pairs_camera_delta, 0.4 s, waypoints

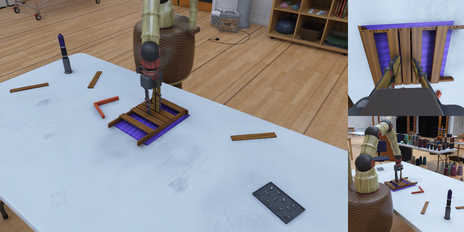R -99 -37 1380, -1 82 57, -66 43 -62, 35. Base. Camera 828, 0 -82 -58

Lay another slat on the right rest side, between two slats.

position x=+0 y=-20 z=-12 | base forward=+0 left=+0 turn_left=+0.0
